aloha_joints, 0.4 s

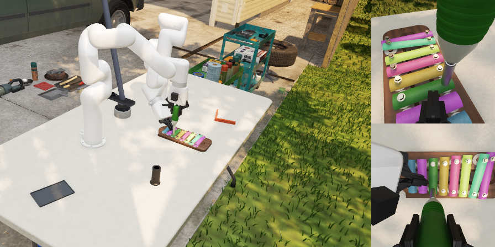R joints 5 -5 38 131 5 53 -53, 372 -36 176, 0 1 -100, 100 4 0, 35. L joints 40 11 24 152 -122 48 159, 331 -3 49, 78 -26 -56, -31 -95 1, 0. Camera 1058 -1475 1010, -35 80 -49, 88 46 12
[0.702, 0.191, 0.417, 2.648, -2.125, 0.833, 2.770, 0.00, 0.085, -0.096, 0.656, 2.285, 0.085, 0.931, -0.927, 0.40]

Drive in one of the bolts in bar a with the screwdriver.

[0.700, 0.202, 0.414, 2.649, -2.128, 0.831, 2.770, 0.01, 0.086, -0.092, 0.657, 2.304, 0.086, 0.903, -0.926, 0.29]
